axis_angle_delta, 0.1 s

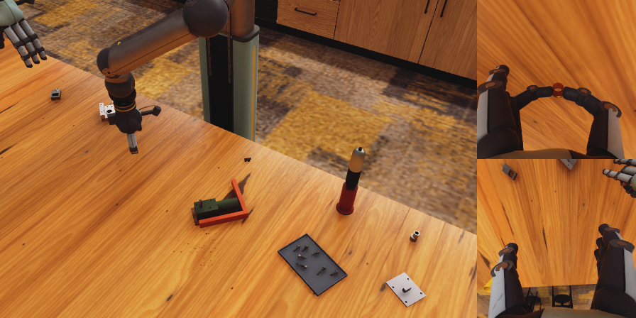R 559 -231 1079, 0 0 -100, 0 100 0, 126, tips 0 -75 145, 23 74 147, 0 74 147, -23 74 147. L 464 44 797, -4 -3 -100, 68 73 -5, 12, tips 0 18 129, 23 -80 144, 0 -12 130, -23 -87 141. Base. Camera 1128 845 1679, -61 -39 -69, -54 84 0

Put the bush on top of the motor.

right position: 0.0 0.0 0.0; rotation: -0.80 0.49 0.35 0.1
left position: 1.1 3.8 0.9; rotation: 0.01 0.02 1.00 3.5; gripper: 0.1; thumb: 0.0 -1.0 -0.5; index: 0.0 0.1 0.0; middle: 0.0 1.5 -0.9; ring: 0.0 -0.2 -0.1
base: 0.0 0.0 0.0
